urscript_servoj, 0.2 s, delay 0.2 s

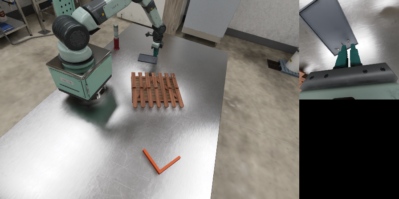R joints -66 64 -3 80 12 30 57, 250 511 51, 1 14 -99, 4 99 14, 12. Camera 527 -560 773, -16 64 -75, 92 37 12
servoj([-1.1549, 1.1095, -0.0595, 1.3936, 0.2115, 0.5229, 0.9953])
rq_move(222)

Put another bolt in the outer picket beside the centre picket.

servoj([-1.1624, 1.1207, -0.0588, 1.3942, 0.2133, 0.5117, 0.9999])
